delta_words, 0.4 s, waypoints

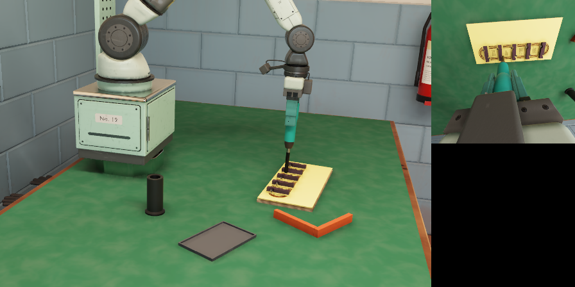R 224 380 1425, -2 100 -1, -24 -1 -97, 34. Camera 552, 1 31 95, 100 -4 0

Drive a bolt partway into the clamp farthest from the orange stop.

R left 27 down 13 near 63 tipaway 23 tipright 10 close 34
